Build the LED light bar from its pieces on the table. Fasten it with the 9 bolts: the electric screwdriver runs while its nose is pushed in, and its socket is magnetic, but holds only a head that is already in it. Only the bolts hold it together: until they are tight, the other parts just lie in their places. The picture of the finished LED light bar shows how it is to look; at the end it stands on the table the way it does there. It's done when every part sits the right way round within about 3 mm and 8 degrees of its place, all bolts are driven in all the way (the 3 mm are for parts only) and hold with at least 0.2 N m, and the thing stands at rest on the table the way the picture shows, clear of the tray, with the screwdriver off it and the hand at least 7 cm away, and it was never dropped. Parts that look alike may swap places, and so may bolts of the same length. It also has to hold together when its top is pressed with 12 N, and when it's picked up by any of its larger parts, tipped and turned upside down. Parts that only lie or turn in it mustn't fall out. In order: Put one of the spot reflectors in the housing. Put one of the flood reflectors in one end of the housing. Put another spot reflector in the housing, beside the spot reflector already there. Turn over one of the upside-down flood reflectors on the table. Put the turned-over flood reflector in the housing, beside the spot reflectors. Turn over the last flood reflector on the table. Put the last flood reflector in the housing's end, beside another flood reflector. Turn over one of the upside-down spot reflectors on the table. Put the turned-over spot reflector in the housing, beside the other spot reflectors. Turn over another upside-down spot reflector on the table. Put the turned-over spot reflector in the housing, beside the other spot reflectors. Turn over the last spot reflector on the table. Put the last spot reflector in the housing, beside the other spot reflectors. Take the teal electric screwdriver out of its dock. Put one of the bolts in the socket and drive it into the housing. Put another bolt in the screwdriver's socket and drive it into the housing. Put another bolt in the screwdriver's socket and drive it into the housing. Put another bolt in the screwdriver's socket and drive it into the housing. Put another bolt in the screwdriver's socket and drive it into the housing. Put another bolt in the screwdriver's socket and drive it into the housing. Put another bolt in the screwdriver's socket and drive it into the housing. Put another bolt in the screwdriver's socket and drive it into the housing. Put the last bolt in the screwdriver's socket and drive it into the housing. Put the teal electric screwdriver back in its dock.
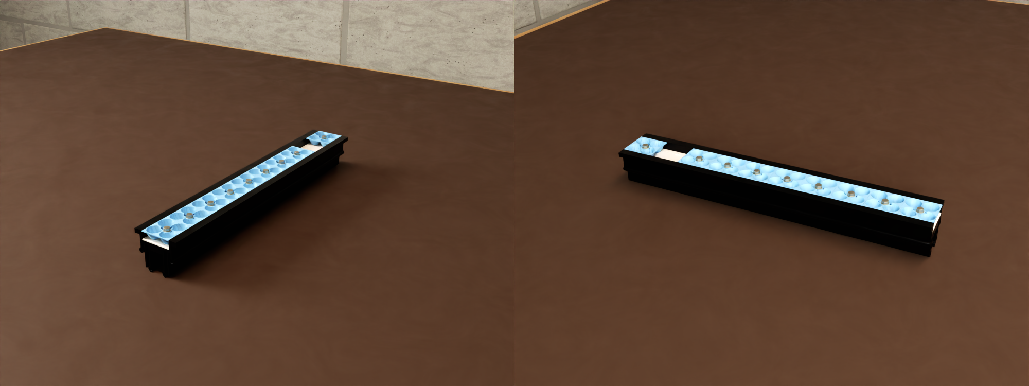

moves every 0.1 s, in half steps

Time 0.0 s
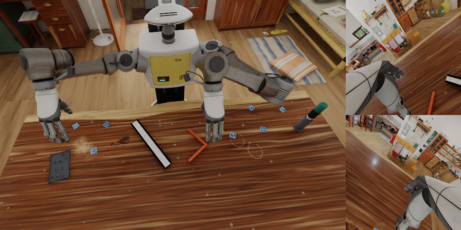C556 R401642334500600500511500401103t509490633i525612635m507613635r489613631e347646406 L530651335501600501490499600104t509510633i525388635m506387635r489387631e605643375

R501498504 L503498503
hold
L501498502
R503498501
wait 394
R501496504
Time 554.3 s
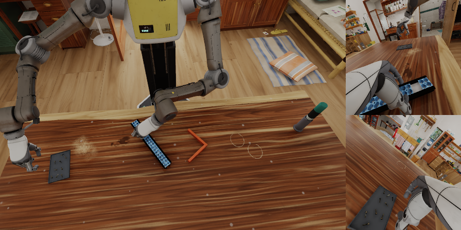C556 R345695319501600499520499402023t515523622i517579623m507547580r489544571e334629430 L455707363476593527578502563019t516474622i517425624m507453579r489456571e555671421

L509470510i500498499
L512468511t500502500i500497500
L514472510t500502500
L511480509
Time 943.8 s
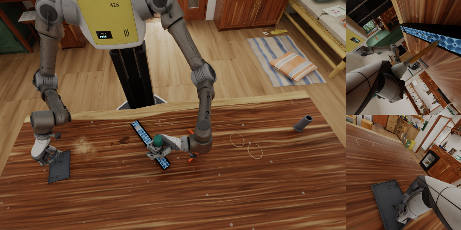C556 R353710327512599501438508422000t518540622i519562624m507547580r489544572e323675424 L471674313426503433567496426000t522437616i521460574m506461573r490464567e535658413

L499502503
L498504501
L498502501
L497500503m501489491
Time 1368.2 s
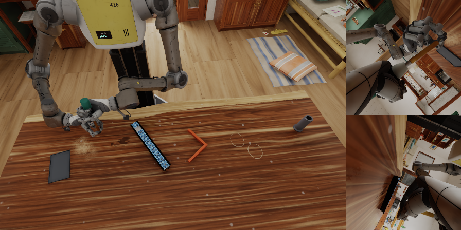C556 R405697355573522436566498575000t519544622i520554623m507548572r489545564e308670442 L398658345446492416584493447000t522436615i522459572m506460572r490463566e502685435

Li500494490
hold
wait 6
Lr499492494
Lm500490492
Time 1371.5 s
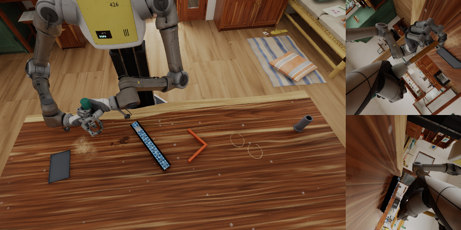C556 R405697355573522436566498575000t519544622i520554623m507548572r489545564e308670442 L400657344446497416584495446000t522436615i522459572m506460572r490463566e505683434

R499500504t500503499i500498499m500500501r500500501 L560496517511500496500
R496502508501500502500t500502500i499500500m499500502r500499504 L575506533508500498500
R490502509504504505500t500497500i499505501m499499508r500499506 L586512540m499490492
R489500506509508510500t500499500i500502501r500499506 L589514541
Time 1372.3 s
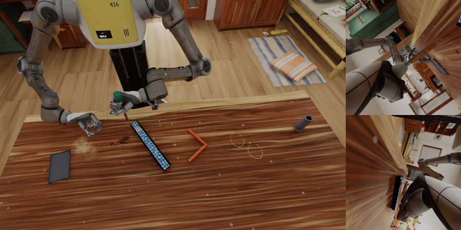C556 R401697354561543433575498567000t518541622i519560624m506547580r489543571e301663440 L432662358446503416584496446000t522436615i522459572m506460572r490463566e538674449

R493482485526520521500t499496500i499504500 L542530520e546474527
R493484485525520519500t500499500i500501500 L522536510r499492494
R493484483527520519500t499496500i499504500 L508532504
R495484483529520518500t500499500i500501500 L503520503
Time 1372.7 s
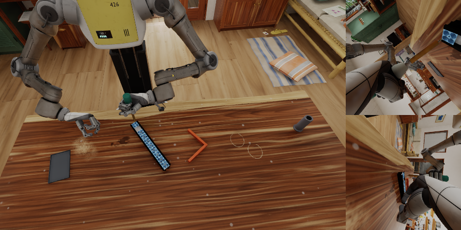C556 R399695350543563436583499555000t518538622i519563624m506547580r489543571e300660433 L438669360446503416584496446000t522436615i522459572m506460572r490463566e545670454

R495484483531520518500t499496500i499504500 L501508504
R495484483531520518500t500499500i500501500
R495484483531520518500t499496500i499504500 L501498502
R495484483532520515500t500499500i500501500
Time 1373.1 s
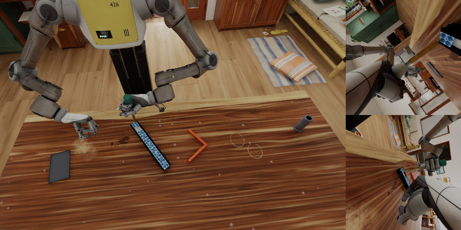C556 R397693347528579445590499544004t517536622i519565624m506547580r489543571e303659424 L438671360446503416584496446000t522436615i522459572m506460572r490463566e545670454

R493486483531520513500t499497500i499504500 Lm500490491r499493493
R490486482531520511500t500499500i500501500 Li501494490
R492486482533520511500t499496500i499504500e520490450
R492486482533518511500t500499500i500500499
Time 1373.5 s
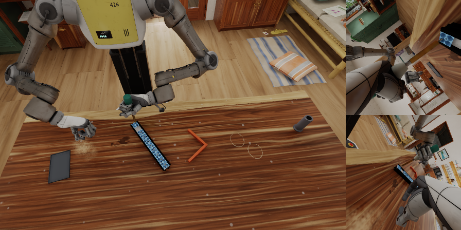C556 R394691344512593465596499528008t517533622i518569624m506547580r489543571e306656414 L438671360446503416584496446000t522436615i522459572m506460572r490463566e545670454

R492488482534518508500t499497500i499503500
R492488482534520508500t500499500i500501500
R493488483532520507500t499496500i499504500 Lm501490492
R493488483529518505500t500499500i500501500
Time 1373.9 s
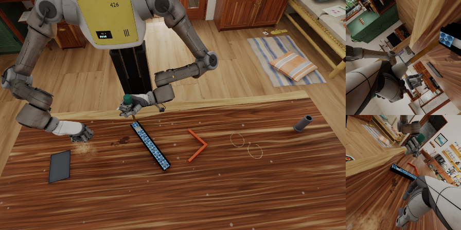C556 R392690341503599487599499514012t516530622i518571624m506547580r489543571e309653404 L438671360446503416584496446000t522436615i522459572m506460572r490463566e545670454

R494490487524514503500t499497500i499503500
R495492491515508501500t499494500i499506500 Lm500490492
R497494497509504501500
hold
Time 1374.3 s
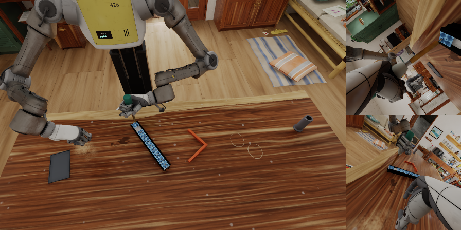C556 R391688339501600500600499507021t515525622i517577624m506547580r489543571e311651400 L438671360446503416584496446000t522436615i522459572m506460572r490463566e545670454

hold
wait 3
Li500494490m499490492
hold
hold
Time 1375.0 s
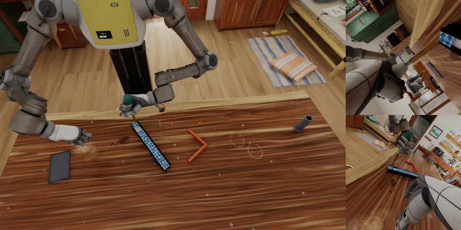C556 R391688339500600501600500507023t515523622i517578624m506547580r489543571e311651399 L438671360446503416584496446000t522436615i522459572m506460572r490463566e545670454

hold
hold
hold
hold
Lm500490492
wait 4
Lr500492494
hold
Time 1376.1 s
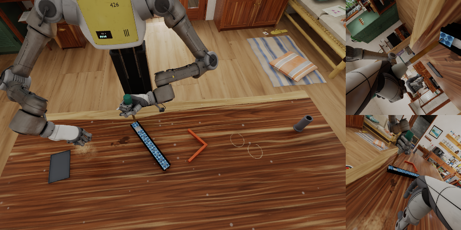C556 R391688339500600501600500507023t515523622i517578624m506547580r489543571e311651400 L438671360446503416584496446000t522436615i522459572m506460572r490463566e545670454

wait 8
Lr499493493
Lm501490492
hold
hold
hold
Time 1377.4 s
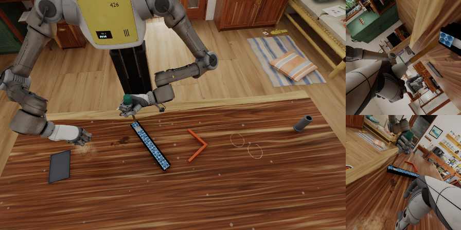C556 R391688339500600501600500507023t515523622i517578624m506547580r489543571e311651400 L438671360446503416584496446000t522436615i522459572m506460572r490463566e545670454

Lm500490492
hold
hold
hold
hold
Lm499490492
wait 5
Lr499492494
hold
Li501494490
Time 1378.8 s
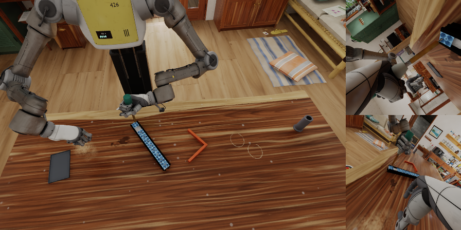C556 R391688339500600501600500507023t515523622i517578624m506547580r489543571e311651400 L438671360446503416584496446000t522436615i522459572m506460572r490463566e545670454

hold
hold
hold
Lm500490491
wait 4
Lr499493493
Lm501490492
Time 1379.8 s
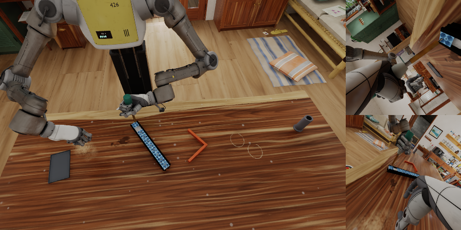C556 R391688339500600501600500507023t515523622i517578624m506547580r489543571e311651400 L438671360446503416584496446000t522436615i522459572m506460572r490463566e545670454

hold
hold
hold
Li500494490
Lm500490492
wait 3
Lm499490492
hold
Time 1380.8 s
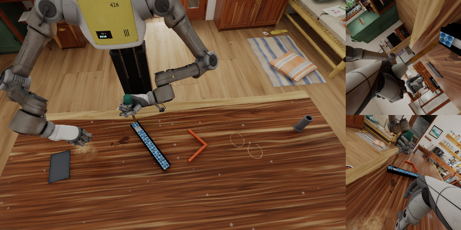C556 R391688339500600501600500507023t515523622i517578624m506547580r489543571e311651400 L438671360446503416584496446000t522436615i522459572m506460572r490463566e545670454

hold
hold
Lr500492494
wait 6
Lm500490491
Lr499493493
hold
hold
hold
Lm501490492
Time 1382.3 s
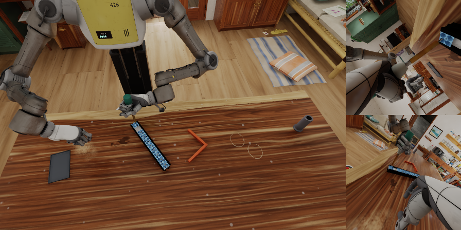C556 R391688339500600501600500507023t515523622i517578624m506547580r489543571e311651400 L438671360446503416584496446000t522436615i522459572m506460572r490463566e545670454

hold
hold
hold
Lm500490492
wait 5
Lm499490492
hold
hold
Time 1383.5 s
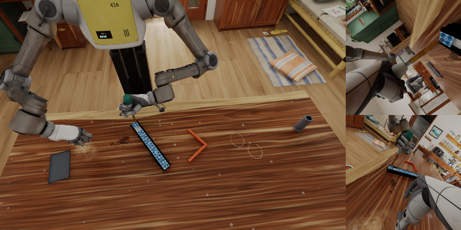C556 R391688339500600501600500507023t515523622i517578624m506547580r489543571e311651400 L438671360446503416584496446000t522436615i522459572m506460572r490463566e545670454

Li501494490
hold
hold
hold
Lm500490492
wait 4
Lr500492494
hold
